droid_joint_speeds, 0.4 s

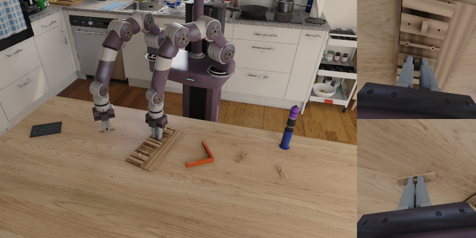R joints 1 43 36 66 0 34 -50, 516 -197 59, 1 0 -100, -76 65 -1, 7. L joints -25 38 40 83 0 19 25, 408 27 33, 0 0 -100, 0 100 0, 18. Torso joints 714. Base. Camera 1260 636 876, -71 -40 -58, -50 87 0

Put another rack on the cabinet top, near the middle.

[-0.16, -0.05, 0.00, 0.04, 0.02, 0.02, 0.47, 1.00, 0.00, -0.03, 0.00, 0.03, 0.00, 0.01, 0.00, 0.81, 0.000, 0.000, 0.000, 0.000]
